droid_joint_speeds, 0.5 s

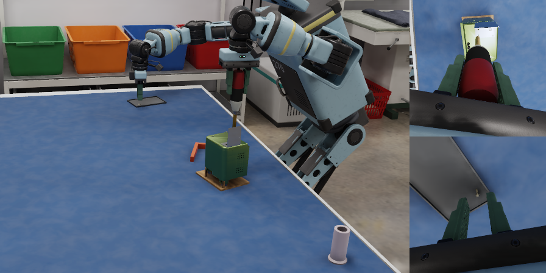R joints 110 32 -87 61 -96 84 37, 645 -281 45, 0 -1 -100, 13 99 -1, 26. L joints 148 64 -98 76 -82 110 -78, 514 508 312, 0 0 -100, 100 -1 0, 37. Torso joints 366. Base. Camera 1120 2019 807, -30 -88 -37, -95 30 5

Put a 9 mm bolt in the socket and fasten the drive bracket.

[0.00, 0.00, 0.00, 0.00, 0.00, 0.00, 0.00, 0.76, -0.04, 0.02, 0.00, 0.02, -0.01, -0.04, 0.00, 1.00, 0.000, 0.000, 0.000, 0.000]
